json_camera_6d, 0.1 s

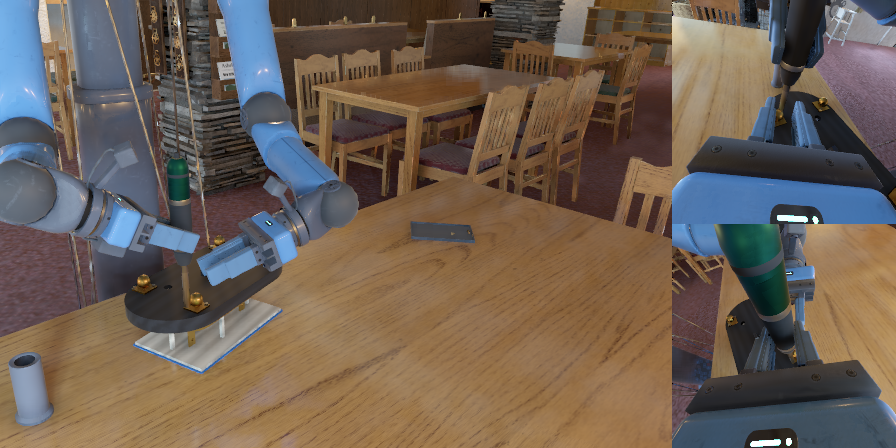R -220 18 867, 67 25 70, 62 32 -71, 30. L -186 68 910, -83 45 -33, -50 -36 79, 26. Base. Camera 573, 3 -92 -38
{"right": {"position": [-0.220, 0.018, 0.867], "rotation": [0.406, -0.912, -0.058, 0.625, 0.323, -0.711], "gripper": 0.030}, "left": {"position": [-0.186, 0.068, 0.910], "rotation": [-0.234, -0.821, -0.522, -0.503, -0.357, 0.787], "gripper": 0.026}, "base": [0.000, 0.000, 0.000]}

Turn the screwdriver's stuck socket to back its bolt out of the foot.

{"right": {"position": [-0.221, 0.020, 0.869], "rotation": [0.416, -0.909, -0.037, 0.627, 0.316, -0.712], "gripper": 0.000}, "left": {"position": [-0.186, 0.067, 0.910], "rotation": [-0.235, -0.821, -0.520, -0.503, -0.355, 0.788], "gripper": 0.026}, "base": [0.000, 0.000, -0.001]}
